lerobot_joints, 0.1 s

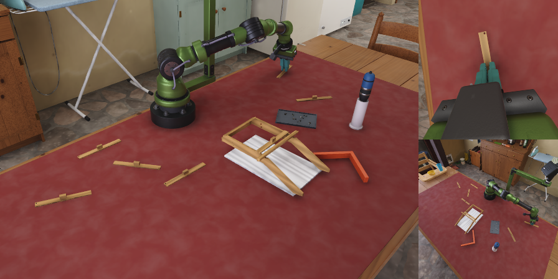R joints -58 70 55 62 -71 61 -13, 46 631 23, -9 34 -94, 96 27 0, 7. Camera 985 -755 771, -59 56 -58, 69 73 1
{"j1.pos": -58.2, "j2.pos": 69.8, "j3.pos": 55.1, "j4.pos": 61.9, "j5.pos": -71.2, "j6.pos": 60.6, "j7.pos": -13.3, "grip.pos": 7}

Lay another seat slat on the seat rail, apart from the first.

{"j1.pos": -58.3, "j2.pos": 69.5, "j3.pos": 55.1, "j4.pos": 61.9, "j5.pos": -71.1, "j6.pos": 60.9, "j7.pos": -13.5, "grip.pos": 5}
